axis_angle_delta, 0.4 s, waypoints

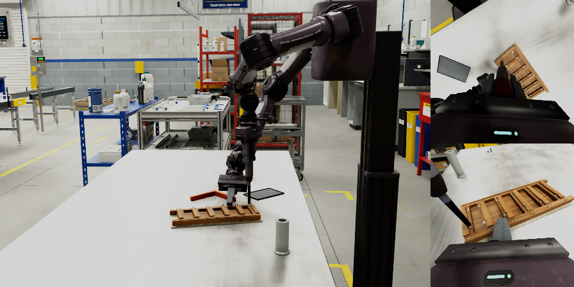R 437 74 800, 8 85 -51, 100 -9 1, 0. L 365 85 970, -3 2 -100, 50 87 0, 35. Base. Camera 343 1708 1336, 9 -98 -19, -100 -9 -1

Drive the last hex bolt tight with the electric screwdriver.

right position: -0.2 -0.2 -0.5; rotation: -0.93 0.36 -0.09 0.9; gripper: 0.0
left position: 0.1 0.1 -1.1; gripper: 0.0
base: 0.0 0.0 0.0
